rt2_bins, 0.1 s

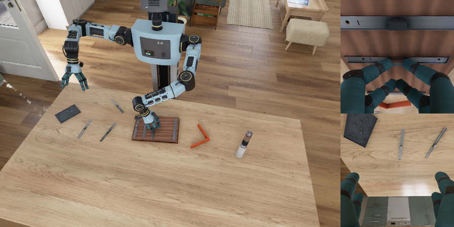R 484 -395 285, 47 0 -88, 0 100 0, 112, tips 19 -66 131, 19 66 131, -19 66 131, -19 -66 131. L 494 88 45, -5 40 -91, -99 -14 0, 13, tips 19 14 130, 19 -15 130, -19 -7 130, -19 5 130. Base. Camera 1273 364 1166, -62 -15 -77, -22 97 -1

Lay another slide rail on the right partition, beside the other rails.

0 128 128 128 128 128 128 0 128 128 128 128 128 128 128 128 128 128 128 128 128 128 128 128 128 128 220 128 134 129 128 120 130 128 121 131 128 136 131 128 128 128
